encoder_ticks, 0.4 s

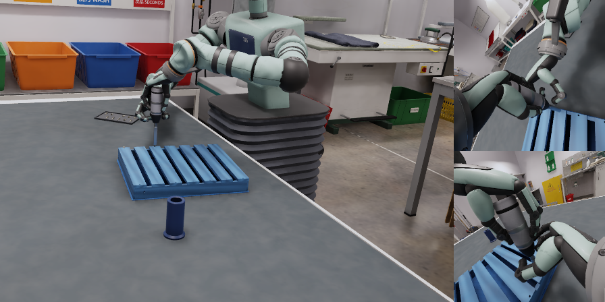R joints 62 7 -51 78 40 -35 96, 523 235 125, -15 90 -41, 99 17 1, 28, tips 13 11 90, 13 68 91, 6 36 62. L joints 60 76 -42 111 106 -67 14, 525 228 164, 3 0 -100, -65 76 -2, 26, tips 12 -18 104, 20 -56 105, 5 -56 105. Torso joints 186. Base. Camera 1025 1567 567, -46 -82 -35, -88 46 9
2753,2124,1469,2941,2508,1648,3145,28,13,11,90,13,68,91,6,36,62,2728,2915,1573,3306,3259,1288,2208,26,12,-18,104,20,-56,105,5,-56,105,186,0,0,2048

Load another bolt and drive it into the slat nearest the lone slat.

2752,2121,1470,2939,2503,1646,3146,21,13,16,90,13,63,91,6,36,62,2729,2915,1573,3306,3260,1287,2208,11,14,-44,97,18,-43,101,5,-45,101,186,0,0,2048
